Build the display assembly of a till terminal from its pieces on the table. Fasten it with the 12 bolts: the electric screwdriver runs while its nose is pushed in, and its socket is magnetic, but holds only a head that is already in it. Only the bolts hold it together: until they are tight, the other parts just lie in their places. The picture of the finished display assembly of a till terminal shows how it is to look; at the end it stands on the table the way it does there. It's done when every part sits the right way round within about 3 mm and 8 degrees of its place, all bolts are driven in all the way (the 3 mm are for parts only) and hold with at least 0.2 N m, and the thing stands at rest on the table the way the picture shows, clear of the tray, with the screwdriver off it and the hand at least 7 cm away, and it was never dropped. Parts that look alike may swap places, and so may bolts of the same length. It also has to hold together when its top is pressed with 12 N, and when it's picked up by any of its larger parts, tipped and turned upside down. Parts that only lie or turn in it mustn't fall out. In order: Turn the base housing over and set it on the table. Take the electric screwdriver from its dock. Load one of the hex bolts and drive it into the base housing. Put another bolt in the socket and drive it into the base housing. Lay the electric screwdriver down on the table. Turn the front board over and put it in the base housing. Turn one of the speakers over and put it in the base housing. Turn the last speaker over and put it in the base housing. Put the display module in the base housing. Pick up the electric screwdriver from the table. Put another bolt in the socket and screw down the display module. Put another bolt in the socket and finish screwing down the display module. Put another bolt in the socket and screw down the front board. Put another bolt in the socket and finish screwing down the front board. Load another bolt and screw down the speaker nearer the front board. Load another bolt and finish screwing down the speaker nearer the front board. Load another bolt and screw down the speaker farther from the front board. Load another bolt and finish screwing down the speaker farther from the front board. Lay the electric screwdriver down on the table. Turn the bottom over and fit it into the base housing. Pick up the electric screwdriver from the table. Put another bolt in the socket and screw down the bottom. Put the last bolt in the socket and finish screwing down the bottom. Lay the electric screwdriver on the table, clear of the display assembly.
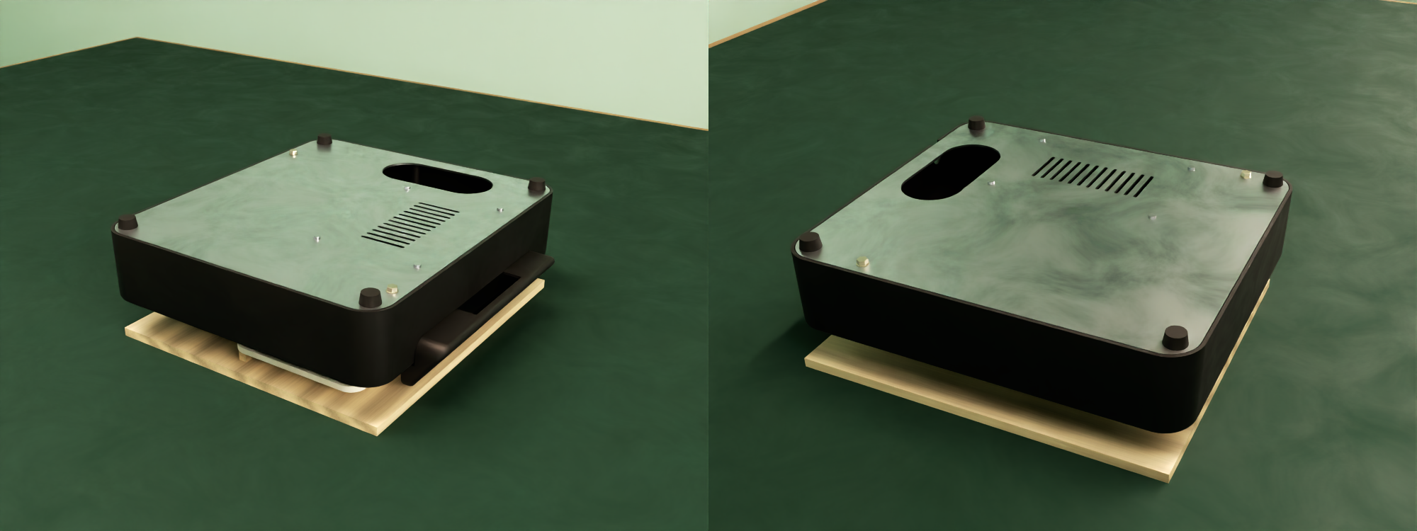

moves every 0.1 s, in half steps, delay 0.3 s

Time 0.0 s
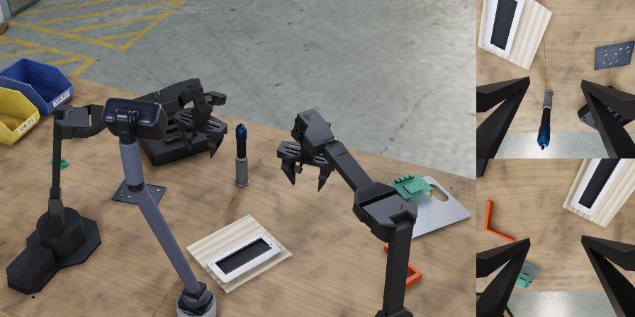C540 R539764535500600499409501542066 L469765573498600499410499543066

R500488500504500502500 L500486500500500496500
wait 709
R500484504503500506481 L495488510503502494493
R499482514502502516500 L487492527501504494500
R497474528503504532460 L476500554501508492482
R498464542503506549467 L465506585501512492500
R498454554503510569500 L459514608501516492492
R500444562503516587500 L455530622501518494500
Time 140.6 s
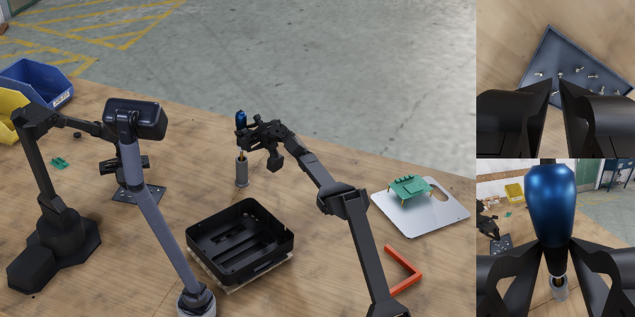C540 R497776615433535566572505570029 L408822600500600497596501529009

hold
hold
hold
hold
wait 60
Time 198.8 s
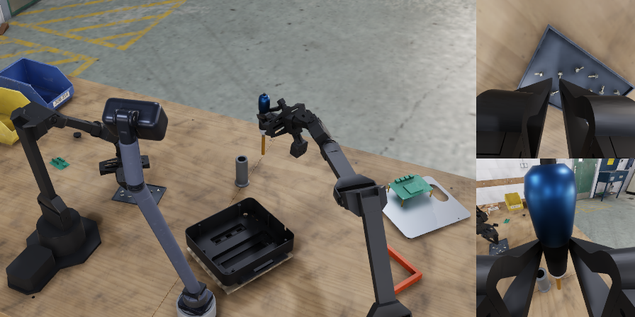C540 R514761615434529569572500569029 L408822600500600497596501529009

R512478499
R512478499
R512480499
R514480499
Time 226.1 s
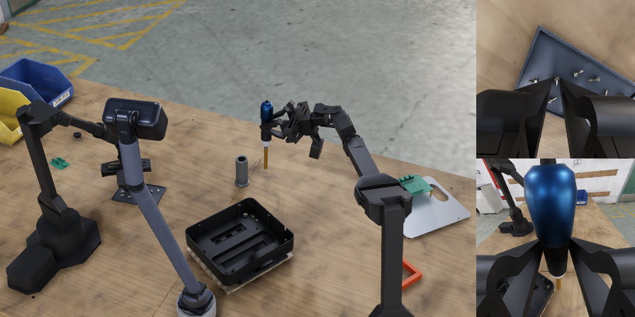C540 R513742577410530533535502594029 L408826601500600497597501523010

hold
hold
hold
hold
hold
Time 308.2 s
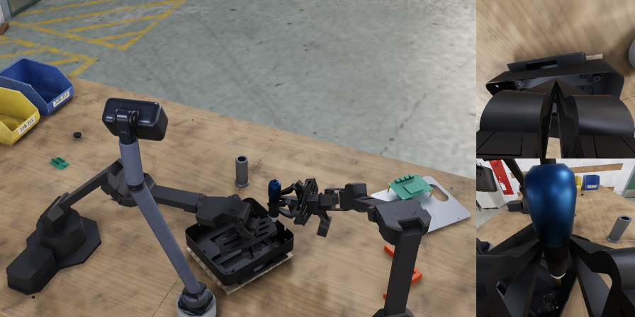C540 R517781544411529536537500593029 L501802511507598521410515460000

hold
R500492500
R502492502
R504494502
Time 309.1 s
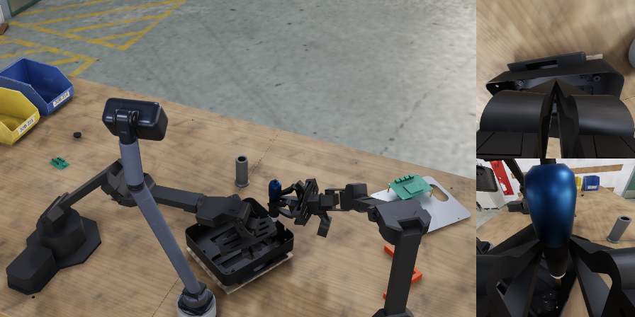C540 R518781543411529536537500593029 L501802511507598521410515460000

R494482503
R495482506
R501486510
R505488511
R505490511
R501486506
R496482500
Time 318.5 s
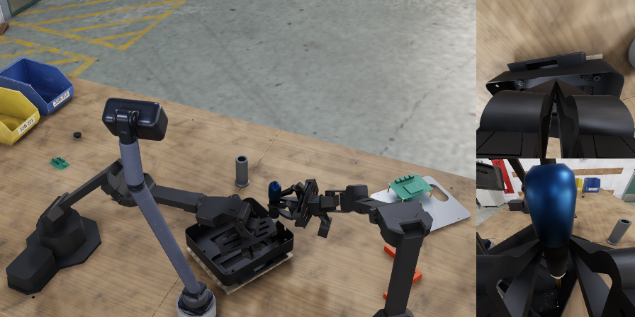C540 R518780542411528536536497593029 L501802511507598521410515460000

R489482505
hold
R493480507
R499482510
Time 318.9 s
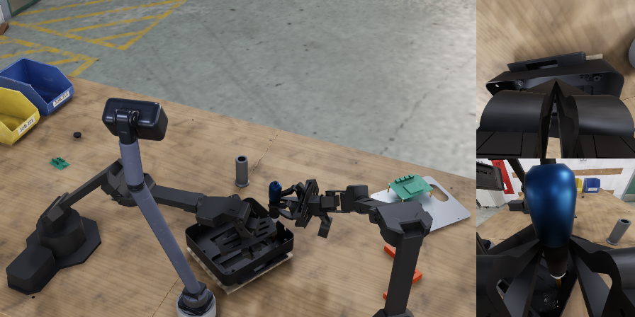C540 R518780542411528536537497593029 L501802511507598521410515460000

R501484512
R503484512
hold
hold
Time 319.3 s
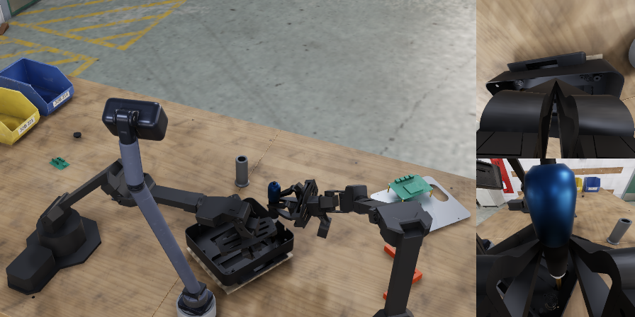C540 R517781542411529536537497593029 L501802511507598521410515460000

hold
hold
hold
hold
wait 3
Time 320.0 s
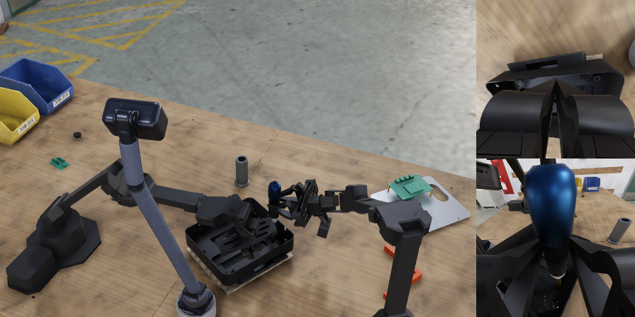C540 R517781542411528536537498593029 L501802511507598521410515460000

hold
hold
R499484508
R497484506
R497486506
R497488506
R497490506
R502492504
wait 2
R500490502
R496484504
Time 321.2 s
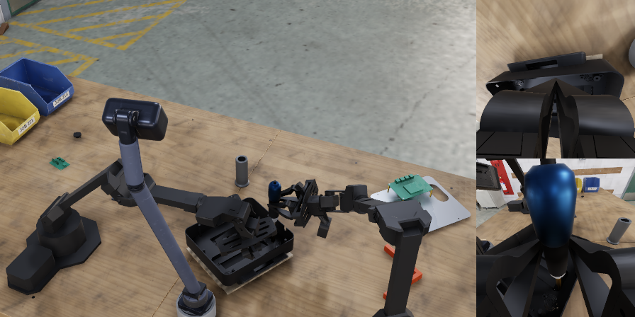C540 R517781543411528536537498593029 L501802511507598521410515460000

R492478503
hold
R494478503
R499482508
R503486510
hold
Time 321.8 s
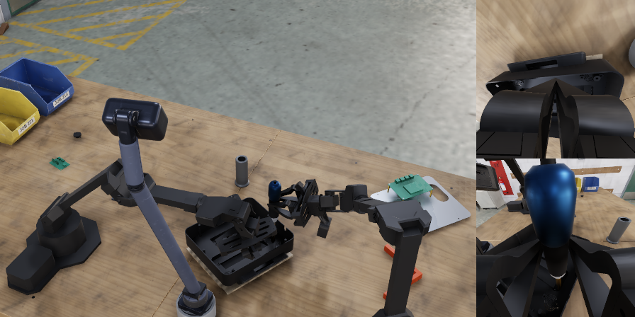C540 R517781543411528536538499593029 L501802511507598521410515460000

R501486508
R498480502
R494476499
R494476497
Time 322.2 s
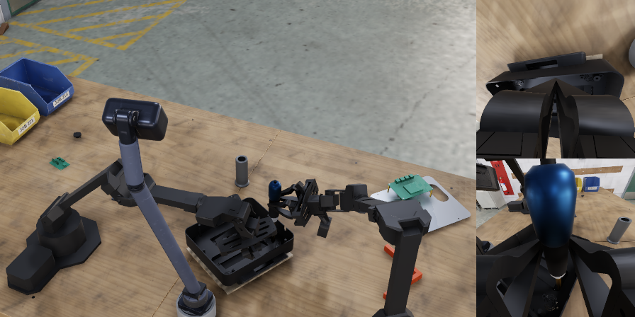C540 R518781543411528536537499593029 L501802511507598521410515460000

hold
R496478498
hold
hold
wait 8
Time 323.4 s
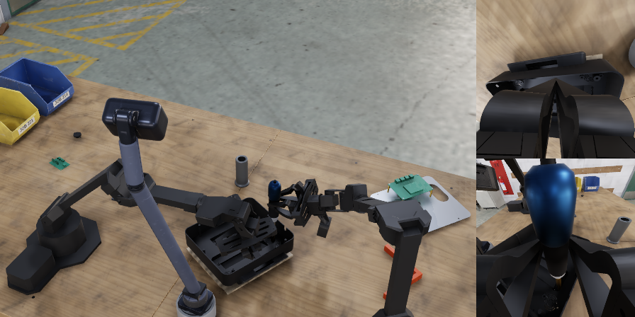C540 R517781543411529536537499593029 L501802511507598521410515460000

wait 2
R498482498
R498484498
R498486498
R500490500
R502492500
R502492502
R502492502
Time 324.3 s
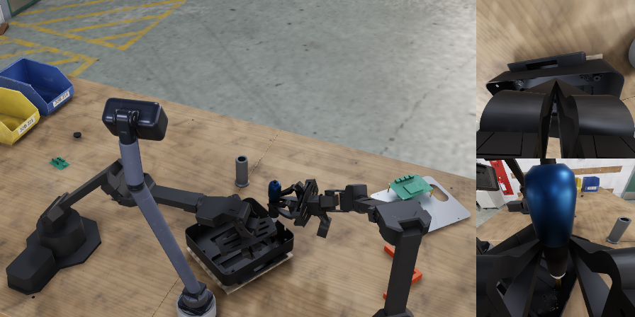C540 R517781543411528536537499593029 L501802511507598521410515460000

R500488502
R496482504
R494478503
R494476503
R497478506
R503484508
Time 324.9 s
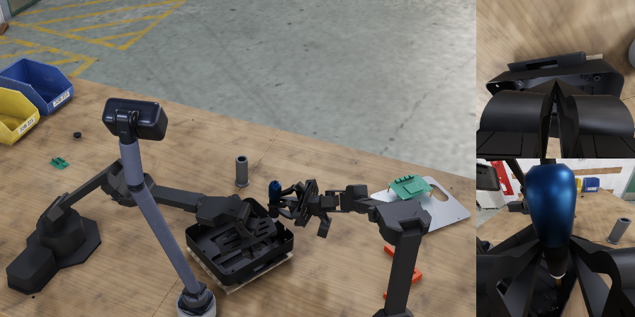C540 R518781543411528536537499593029 L501802511507598521410515460000

R505486511
hold
R501484508
R496478502
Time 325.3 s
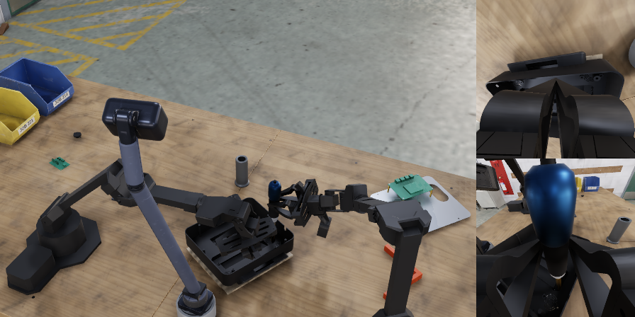C540 R517781543411528536537499593029 L501802511507598521410515460000

R494476499
hold
hold
R498476500
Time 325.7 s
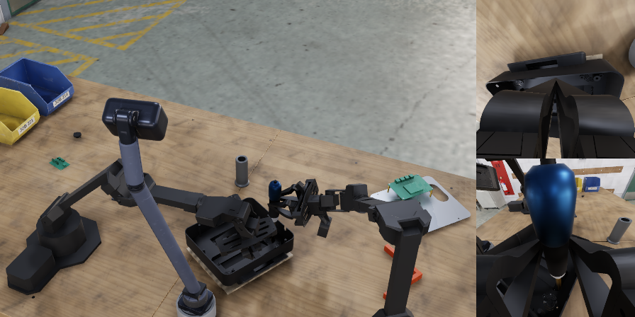C540 R518781543411528536537499593029 L501802511507598521410515460000

hold
hold
hold
hold
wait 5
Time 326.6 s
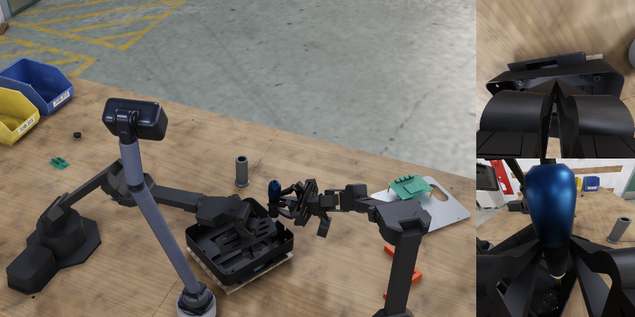C540 R517781543411529536537499593029 L501802511507598521410515460000

hold
R498478500
hold
R498480498
R498484498
R498486498
R500488500
R502490500
R502490502
hold
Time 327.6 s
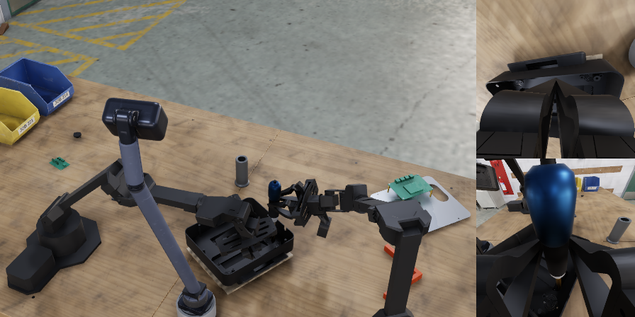C540 R517781543411528536537499593029 L501802511507598521410515460000

R498484502
R494478503
R492476503
R494476503
R497480506
R503484510
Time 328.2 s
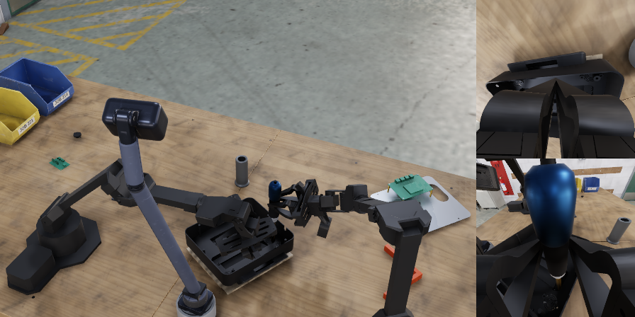C540 R518781543411528536537499593029 L501802511507598521410515460000

R505486511
R505486511
R499480506
R494476501
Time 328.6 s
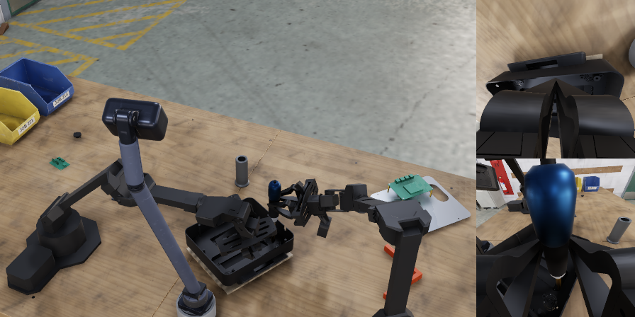C540 R517781543411528536537499593029 L501802511507598521410515460000

R494474499
hold
R496476500
hold
hold
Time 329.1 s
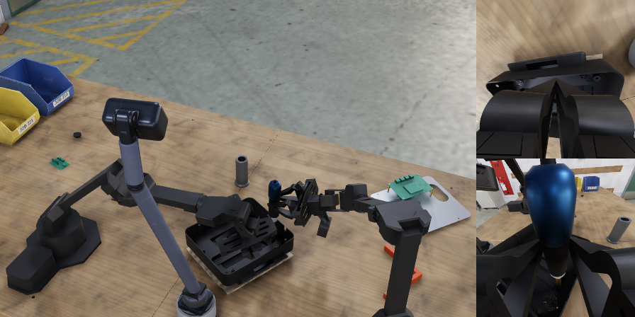C540 R517781543411529536537499593029 L501802511507598521410515460000

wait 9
R498478500
R498478498
R498482498
R498484498
R498488498
R502490502
hold
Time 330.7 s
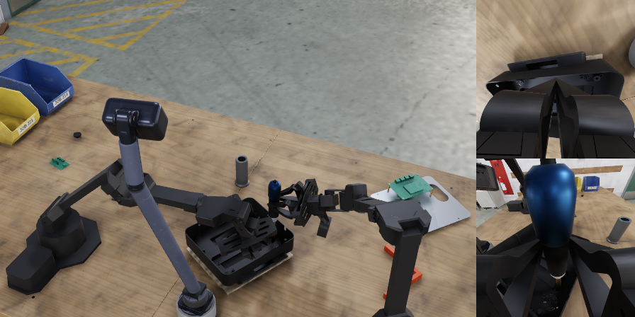C540 R517781543411529536537499593029 L501802511507598521410515460000

hold
R500488502
R496482498
R494480495
hold
R496482500
R501484508
R505486511
hold
R503484508
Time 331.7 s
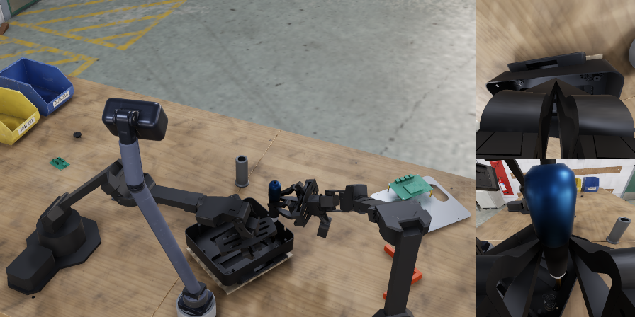C540 R517781543411528536538499593029 L501802511507598521410515460000

R498478502
R496474500
hold
R496476500
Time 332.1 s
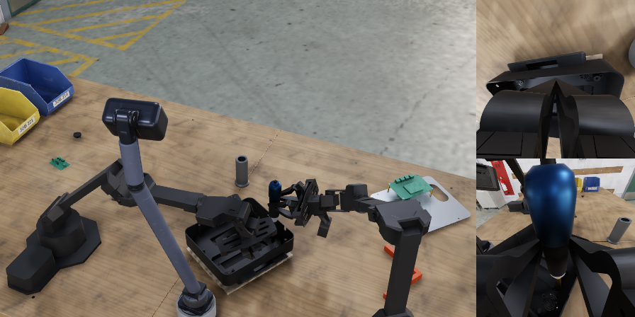C540 R518781543411528536537499593029 L501802511507598521410515460000

hold
hold
hold
hold
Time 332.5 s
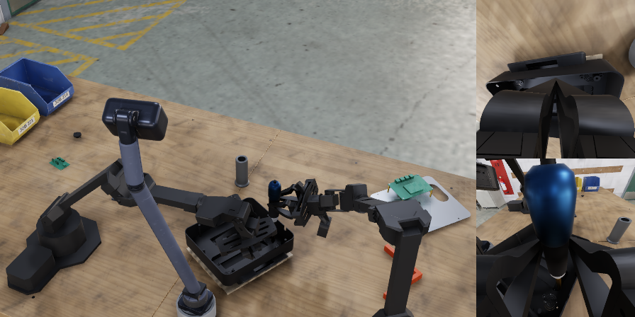C540 R517781543411529536537499593029 L501802511507598521410515460000

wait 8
R498478500
R498482500
R500484500
R500488500
R502490500
R504494500
R504494500
R504492502
